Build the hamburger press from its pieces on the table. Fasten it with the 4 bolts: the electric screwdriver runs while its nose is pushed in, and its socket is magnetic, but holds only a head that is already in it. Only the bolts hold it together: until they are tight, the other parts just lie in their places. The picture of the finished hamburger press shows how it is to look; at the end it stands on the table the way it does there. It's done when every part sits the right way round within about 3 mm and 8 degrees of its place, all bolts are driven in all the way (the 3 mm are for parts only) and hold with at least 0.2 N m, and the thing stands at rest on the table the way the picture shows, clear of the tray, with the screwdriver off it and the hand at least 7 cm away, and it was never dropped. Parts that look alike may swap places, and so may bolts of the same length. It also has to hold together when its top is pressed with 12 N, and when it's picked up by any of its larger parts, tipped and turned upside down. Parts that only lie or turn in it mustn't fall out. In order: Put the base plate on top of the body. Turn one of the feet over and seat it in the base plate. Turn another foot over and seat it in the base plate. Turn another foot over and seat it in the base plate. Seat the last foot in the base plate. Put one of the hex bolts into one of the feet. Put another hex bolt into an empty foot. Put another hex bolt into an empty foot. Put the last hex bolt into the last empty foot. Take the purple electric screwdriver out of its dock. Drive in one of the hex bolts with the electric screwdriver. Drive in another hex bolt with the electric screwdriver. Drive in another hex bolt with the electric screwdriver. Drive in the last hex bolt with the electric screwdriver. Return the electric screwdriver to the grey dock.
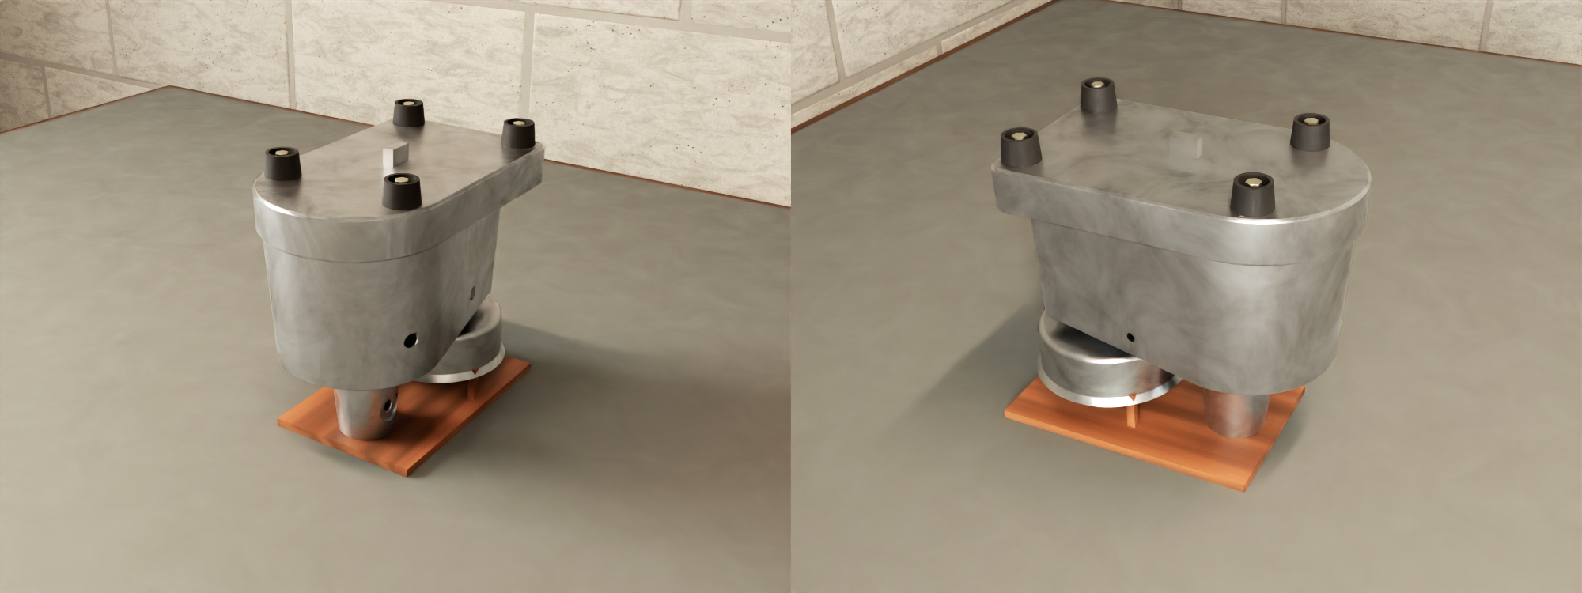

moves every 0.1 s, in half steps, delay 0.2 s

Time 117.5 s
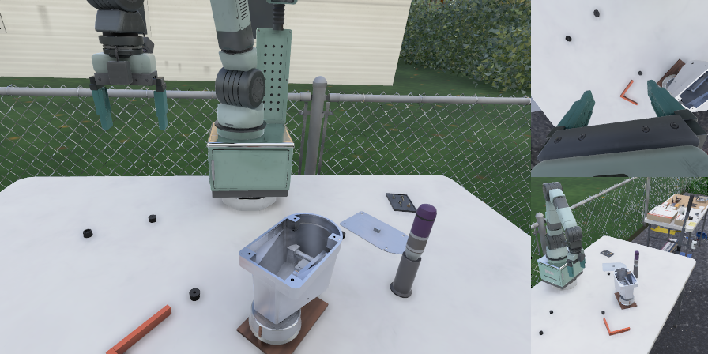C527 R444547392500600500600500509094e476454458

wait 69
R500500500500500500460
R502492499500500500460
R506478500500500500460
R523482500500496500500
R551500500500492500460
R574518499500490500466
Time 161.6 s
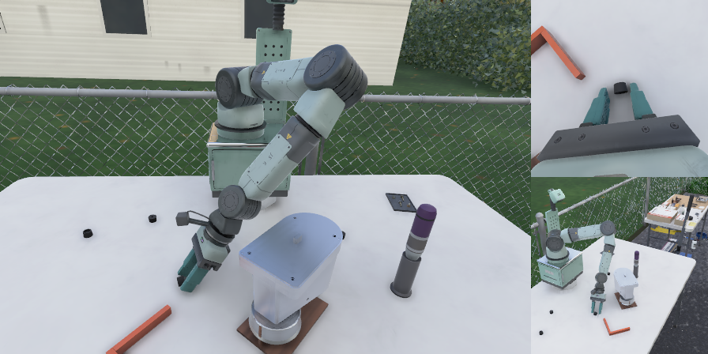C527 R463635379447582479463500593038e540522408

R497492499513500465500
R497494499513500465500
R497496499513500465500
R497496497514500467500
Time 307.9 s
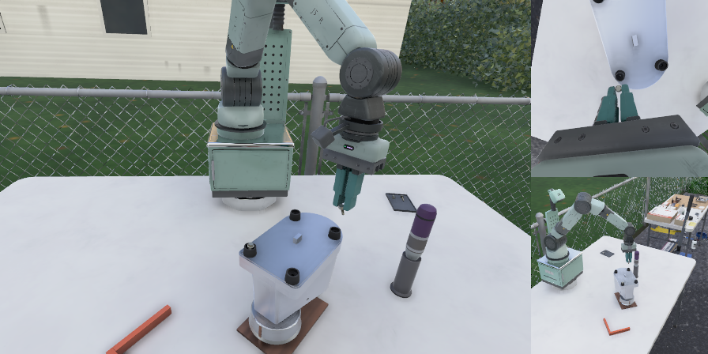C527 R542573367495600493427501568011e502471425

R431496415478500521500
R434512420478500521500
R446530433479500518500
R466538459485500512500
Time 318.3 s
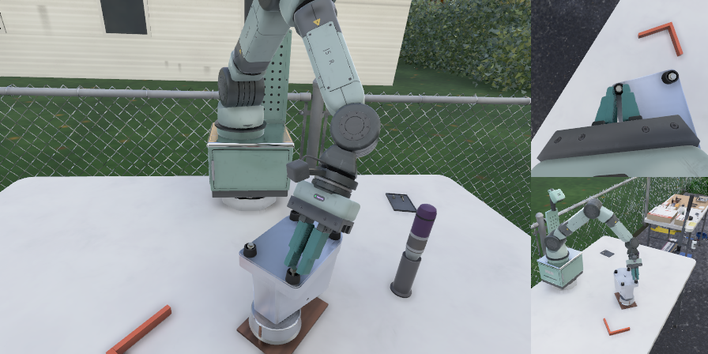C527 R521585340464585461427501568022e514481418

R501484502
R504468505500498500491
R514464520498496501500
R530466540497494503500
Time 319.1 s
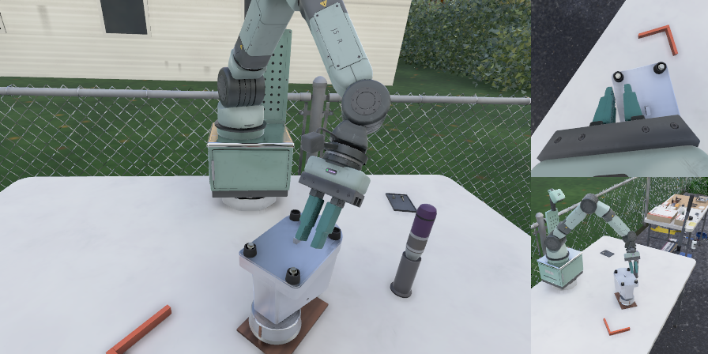C527 R527577348465583457424501565019e516474426

R566512580497490503500
R569514583497490503500
R568516586497492503500
R566518587497492503500
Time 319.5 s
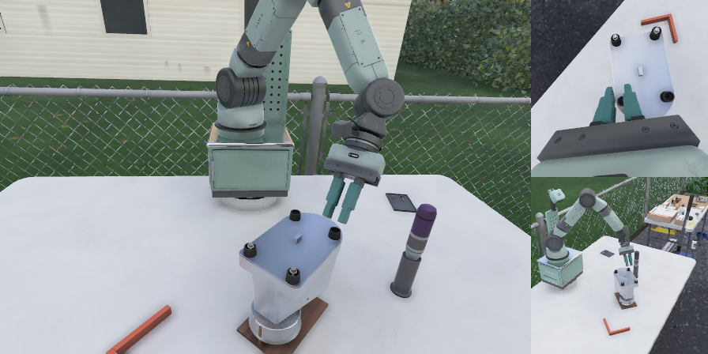C527 R541579366467581451418502558019e524471436

R564520581497492503500
R565522579497492503500
R562522577497492503500
R563522579497492503500
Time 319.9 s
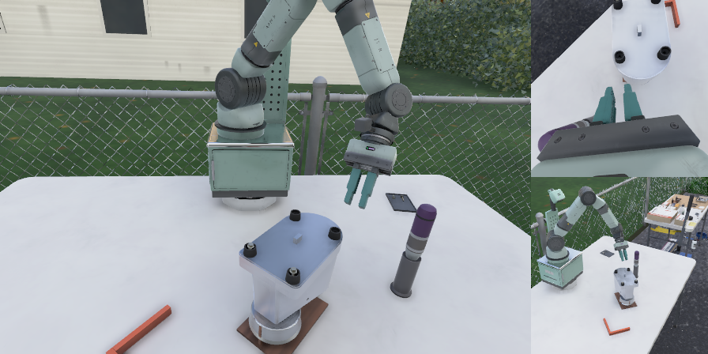C527 R556582385469578446415501552019e533472444

R564524581498492501500
R562524582498492501500
R562526584497492503500
R562528582497494503500e552532543
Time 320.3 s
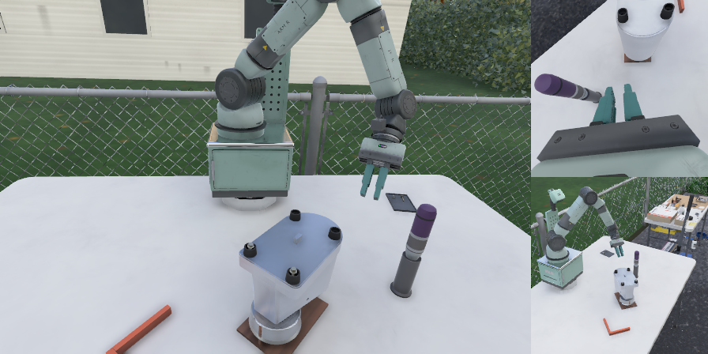C527 R570587403471576443412501547019e543475451

R564528583496494501500
R566528582496492501500
R563526579496492501500
R562526582496492501500
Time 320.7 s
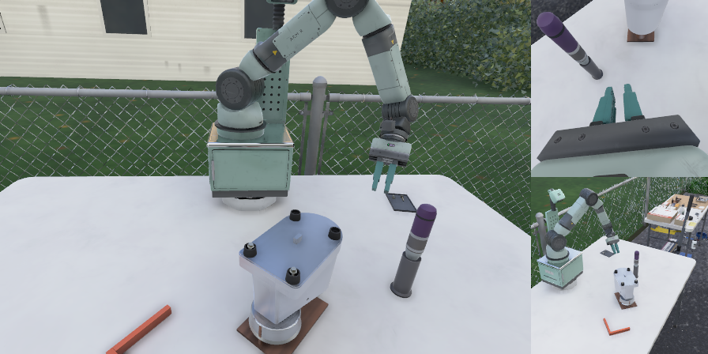C527 R584593422472574439409501542019e554482460

R561528580496492501500
R562530582496492501500
R560532578496492501500
R564534577496492501500
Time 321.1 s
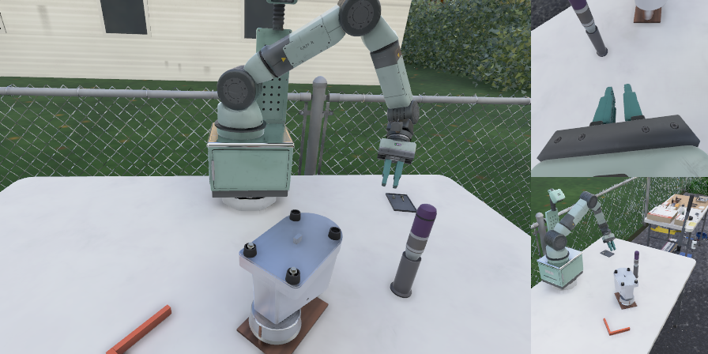C527 R598599440475572435407501536019e564492470

R565536579496490501500
R562536577496490501500
R564540581496490501500
R563542579494490500500
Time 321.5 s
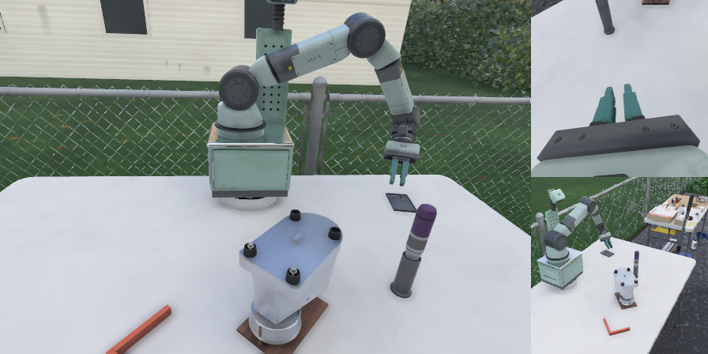C527 R612606457478570432405500530019e572506480

R562546575494488500500
R558550572494486502500
R549550559494488500500
R538552546496492499500
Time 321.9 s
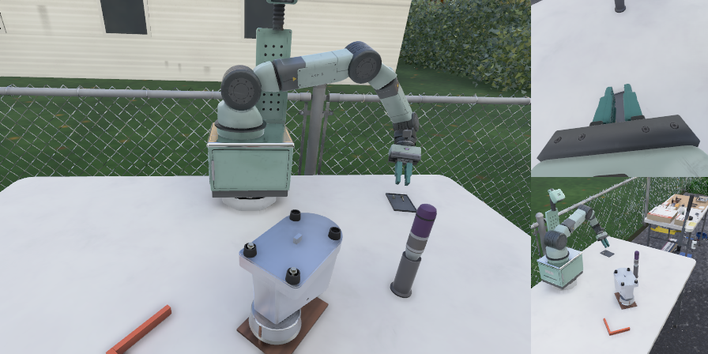C527 R626616475483567427403500523019e577525494

R523542523497494499500
R512534509
R506518500
R502508499
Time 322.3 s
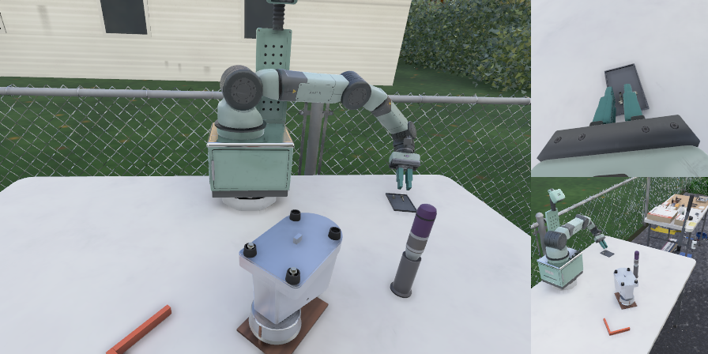C527 R634626485487564424401500517019e577547504

hold
hold
hold
hold
hold
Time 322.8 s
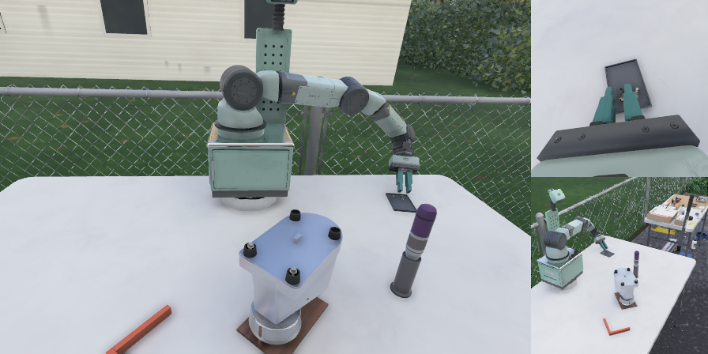C527 R635629485488564424401500516019e576550504

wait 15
R500502500
R497510499
R497518499
R499518498
R500512500
R500508500
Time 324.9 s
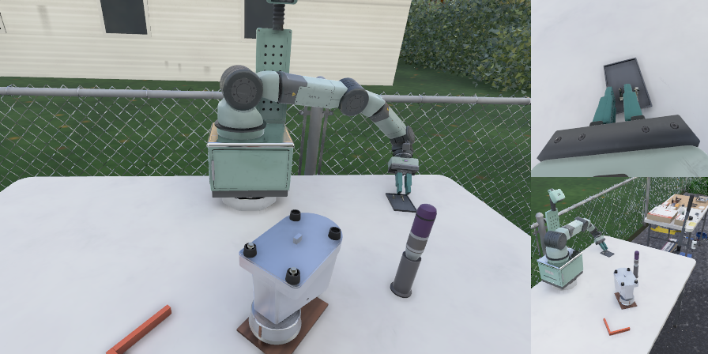C527 R634631485488564424401500516019e576552504

R500506500
R500504500
hold
R500502500
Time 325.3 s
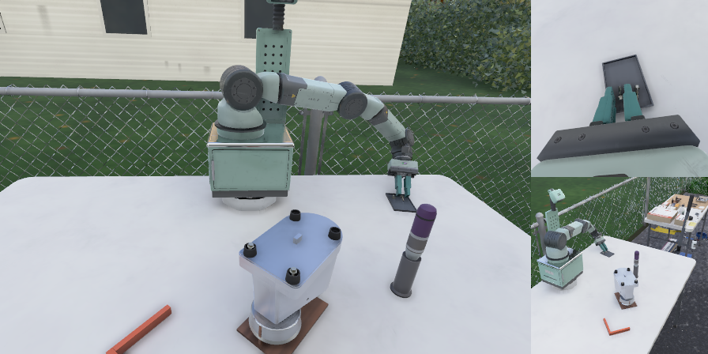C527 R634633485488564424401500516019e576554504

R500502500500500500481
hold
hold
hold
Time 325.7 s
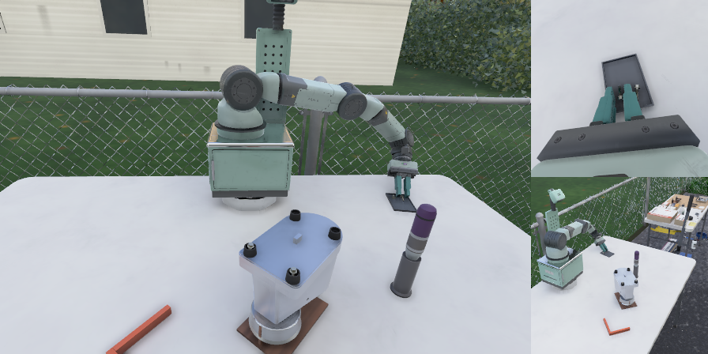C527 R634634485488564424401500516018e576555505

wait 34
R500494500
R500478500
R497462492504500501500
R484458474512500498500
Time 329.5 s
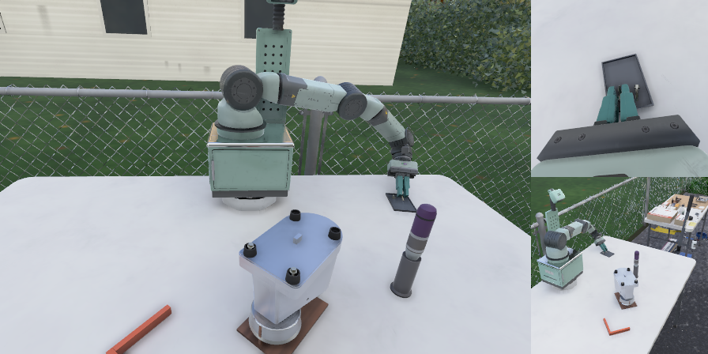C527 R634633485488564424401500516011e576554505

R472458453518500498500
R460458438525500497500
R454458427526500497500
R451460424526502497500
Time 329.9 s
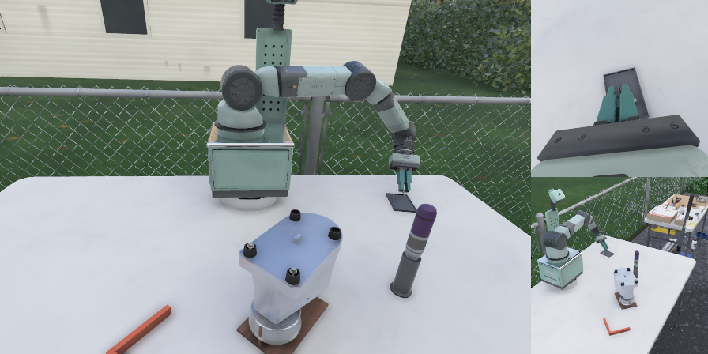C527 R631625480489570429401501515011e578534497

R449462423525502497500e467404403
R449464423523500498500
R445464424520500497500
R442464423520500497500
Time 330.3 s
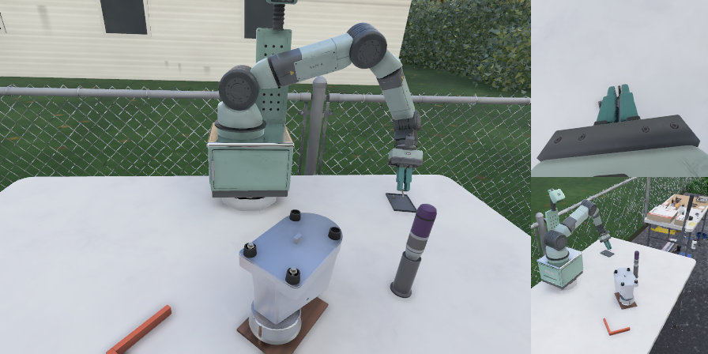C527 R621616463492583444401501516011e573508477

R441466426520500497500
R439468426518500498500
R438468425518500498500
R438466423519500499500
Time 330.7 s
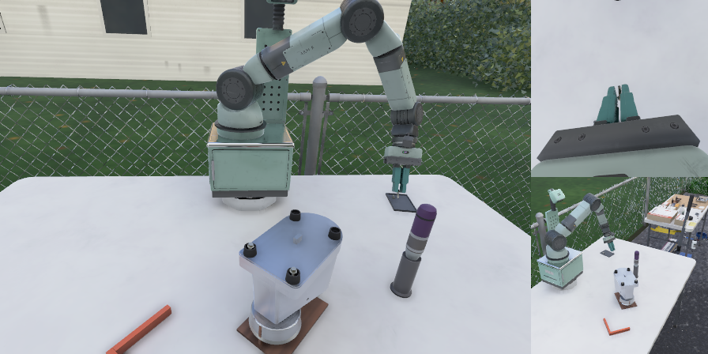C527 R608608446494590458401501516011e561492460

R438466429518500498500
R437470433518500498500
R434472437518500498500
R431470438518502498500
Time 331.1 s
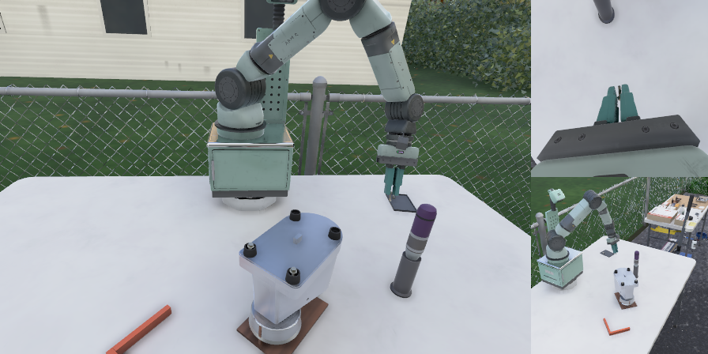C527 R594601430496596471401501515011e546481445

R429468439518500498500
R429466441518500498500
R425464440518500498500
R423466441518500498500
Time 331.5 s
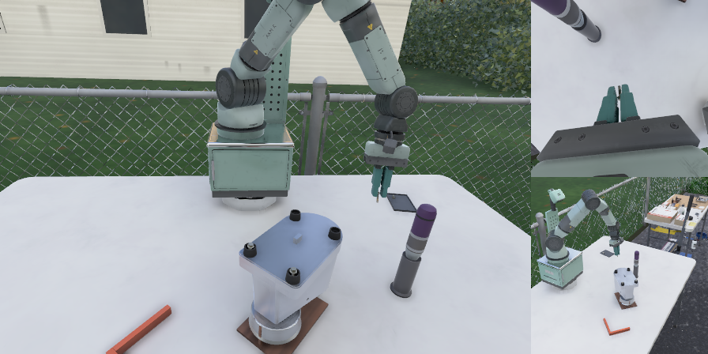C527 R579594416498599484401500516011e527475434

R421470441518500498500
R421474441520500497500
R422478443520500497500
R418476445522500496500
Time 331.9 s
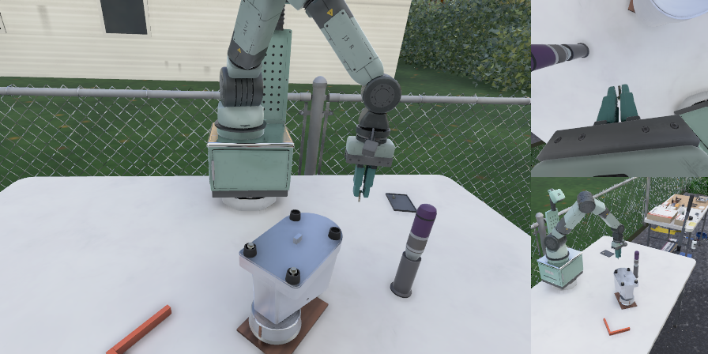C527 R562586403500600499401501516011e507472426

R417474447523500498500
R413474449525500497500
R415476452528498496500
R422484462528498494500
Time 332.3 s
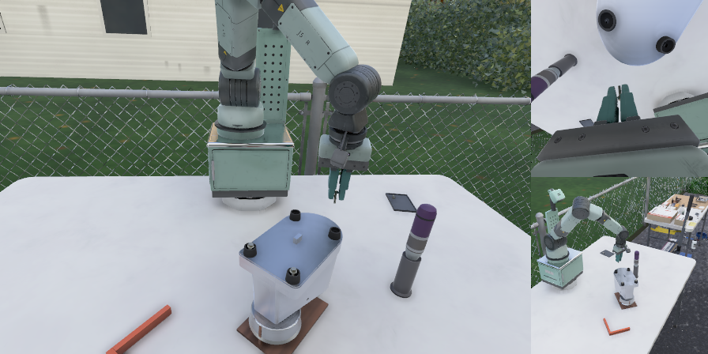C527 R544581391503599515401500516011e489474419

R431492470526500495500
R455506480516500498500
R474518488509500501500
R492522495
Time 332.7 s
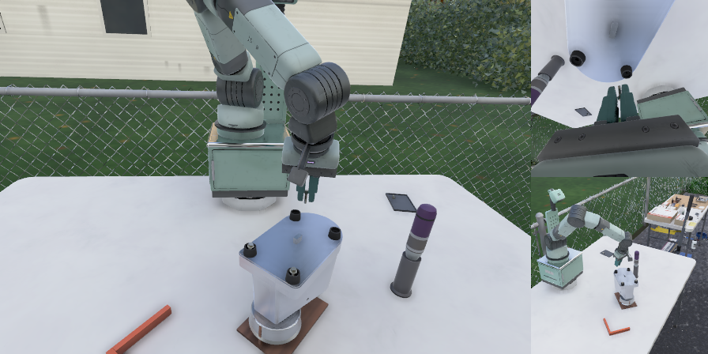C527 R527577382507593535401501516011e475481414

R497518499
R500510500500500500500
hold
hold
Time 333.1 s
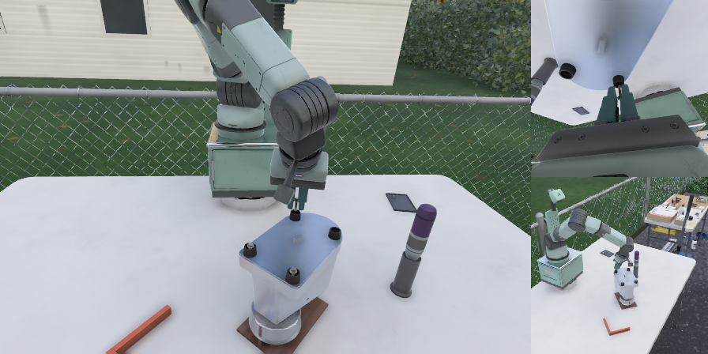C527 R524581380507592539401500516011e474485411

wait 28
R499504498
R499508498
R502508499
R502506499
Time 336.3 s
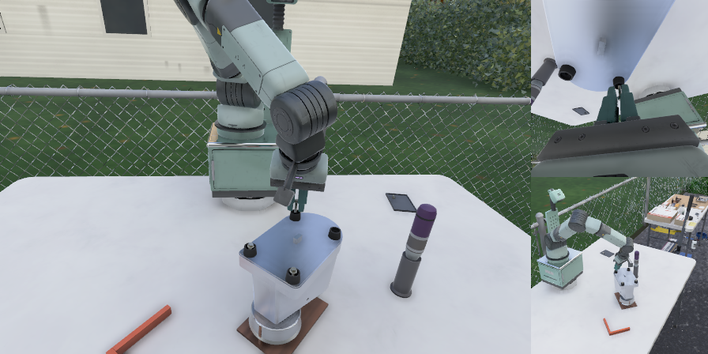C527 R524582380507592539401501516011e474486410

R500504500
R498502501
R499502503
R499502504
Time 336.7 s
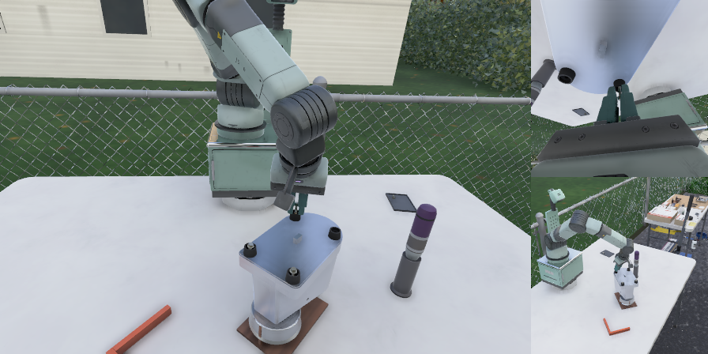C527 R524583380507592539401501516011e474486410

R500502506
R500502506504500501500
R501502502508500499500
R501502497512500498500
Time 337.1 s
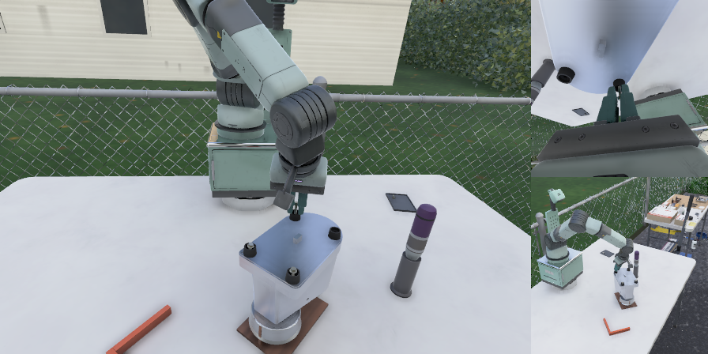C527 R524583381507592539401501516011e474486410

R501502496512500498500
R499502496512500498500
R499502496510500498500
R499502498508500499500
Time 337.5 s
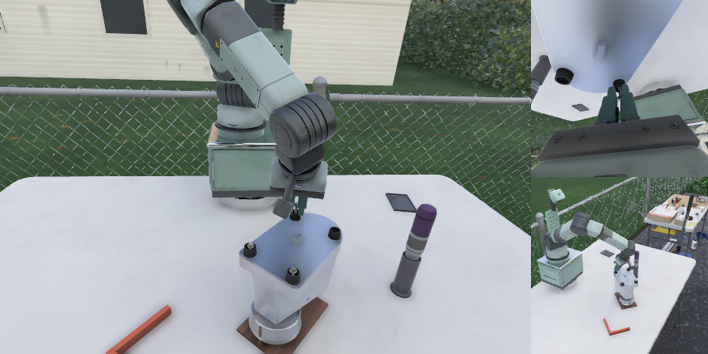C527 R524583380508589546401500516011e474490407

R500502500
hold
R500502500
R500504500
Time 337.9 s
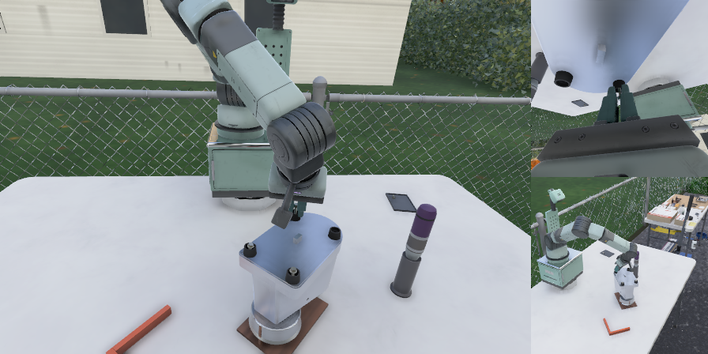C527 R524584380508586551401500516011e473493405

R500506500
R500506500
R500504500
R500504500
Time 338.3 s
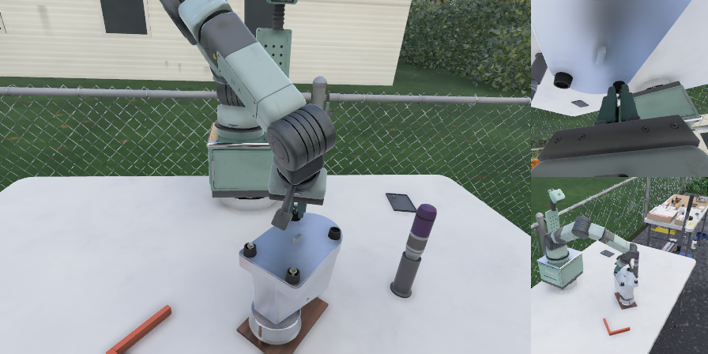C527 R524585380508586551401500516011e474494405

hold
R500502500
R500502500
hold
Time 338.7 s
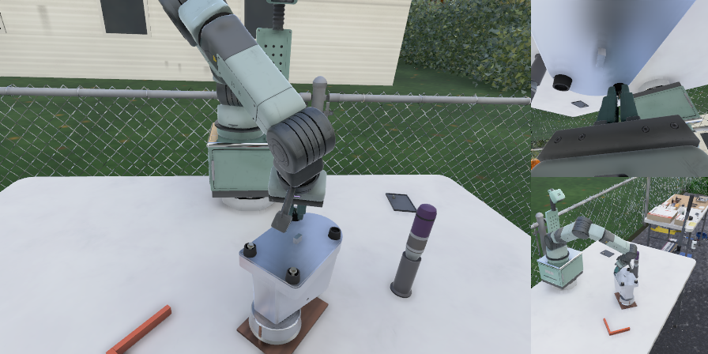C527 R524586380508586551401500516011e474494404

R500502500
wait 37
R500502500500500500517
hold
hold
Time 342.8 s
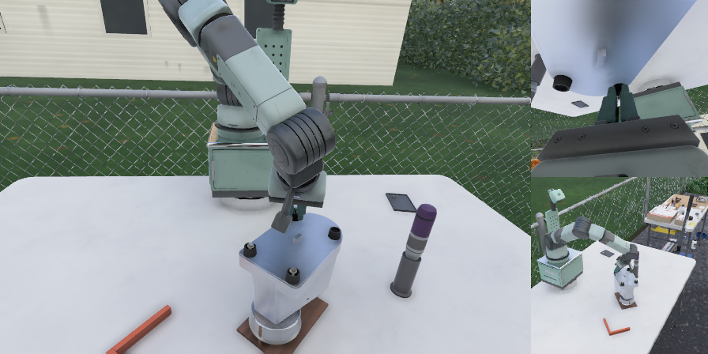C527 R524586380508586551401500516011e474494404

hold
R500496500
R501480502
R504464505500500500485
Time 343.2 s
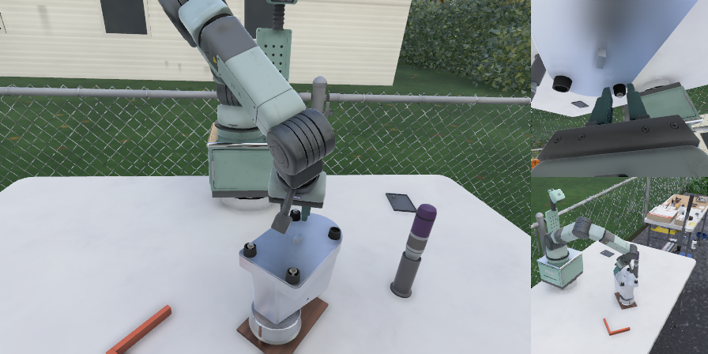C527 R524586380508586551401500516028e474495404

R518464521498502501500
R537476542
R557490558498504501500
R570500570498506501500
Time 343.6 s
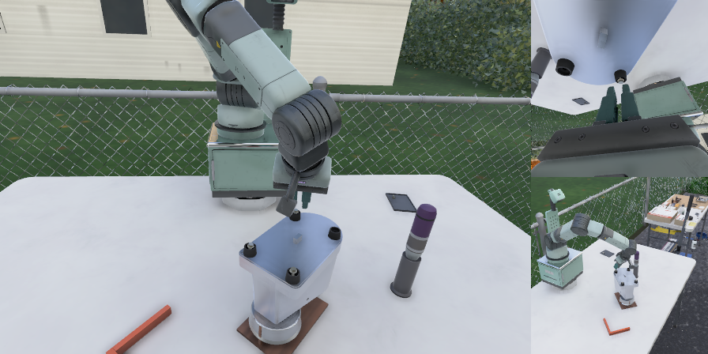C527 R526580383509586550401500517013e474490407

R572510576498504501500
R571516578497504499500
R570520575497504499500
R572524574498504501500
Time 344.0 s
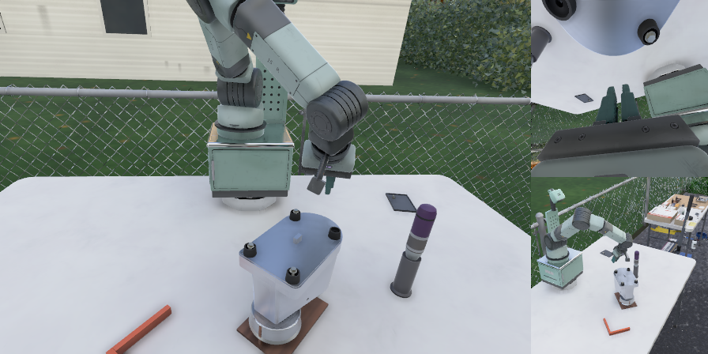C527 R542581399510587549402500520013e480484410

R572526574
R576526579500504500500
R576530579497504499500
R575532577497504499500
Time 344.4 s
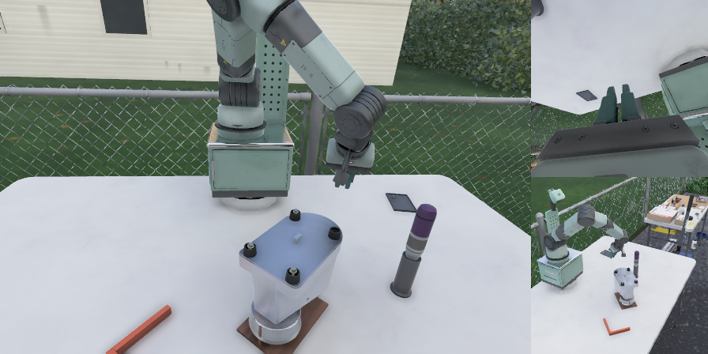C527 R558586416510587547402500522013e490483411

R572532574
R570532575498502501500
R567534573498504501500
R570534575
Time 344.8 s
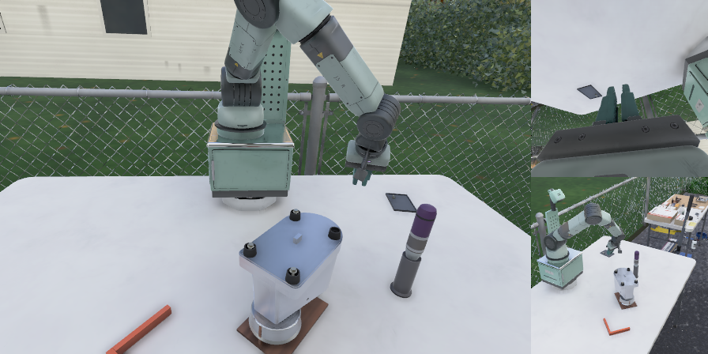C527 R574593433511588546403500524013e505486411

R570534570497502499500
R570536568497504499500
R569538573498504501500
R568538571
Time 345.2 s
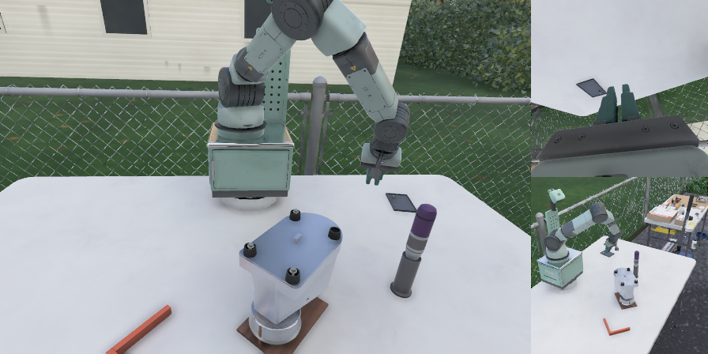C527 R590601450512589544404500526013e523490414

R569540573497502499500
R571542572497504499500
R570544570498504501500
R568544569498504501500
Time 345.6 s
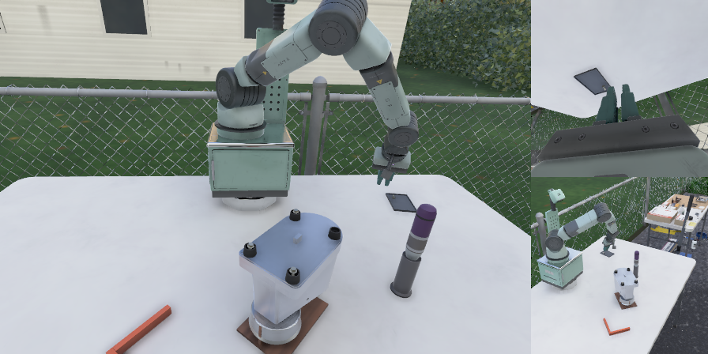C527 R605610466513589543404500528013e542497422

R567544567497506499500
R566546570497506499500
R556544560498504501500
R542540544498502501500
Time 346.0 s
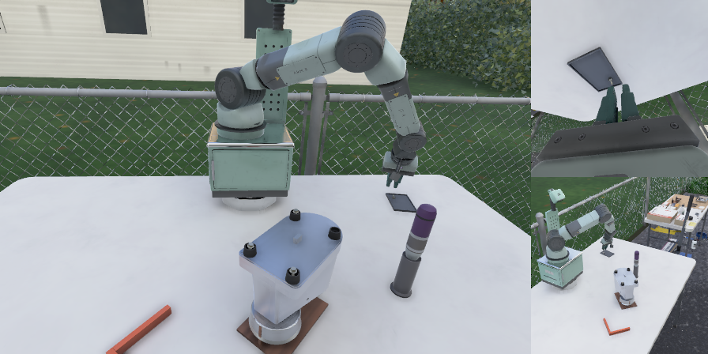C527 R620620481514590541405500532013e558507434

R525534527
R510528511499502498500
R503516501
hold
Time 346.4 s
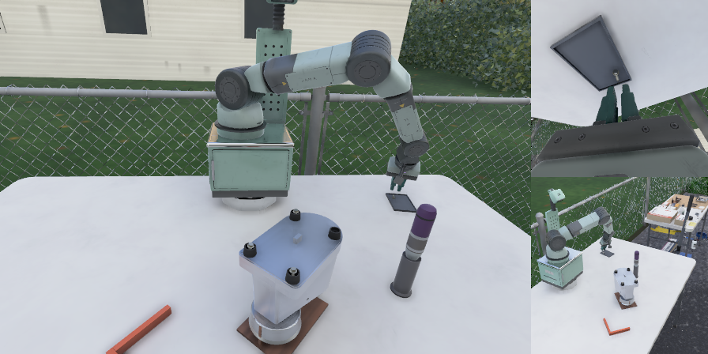C527 R628628490514591540406499533013e567516444

R500500500
hold
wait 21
R500504500
R499514503
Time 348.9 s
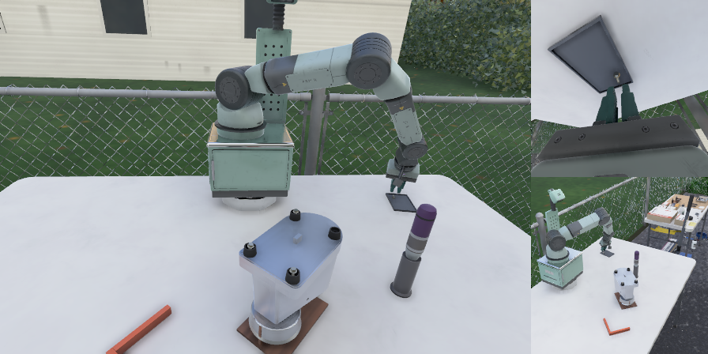C527 R628630490514591540406500534013e568517444

R499520503
R500518500
R502512499
R500510500
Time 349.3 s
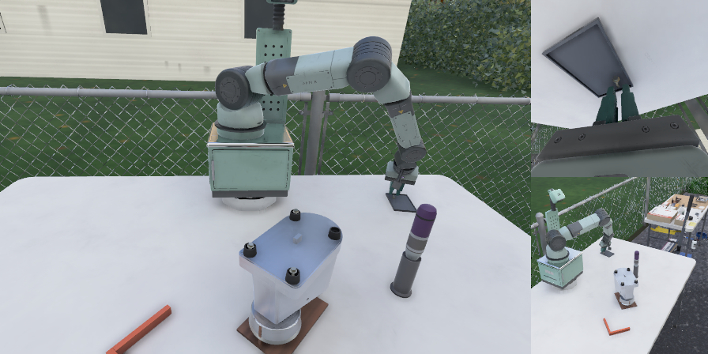C527 R628633490514591540406500534013e569519444

R500506500
R500504500
hold
hold
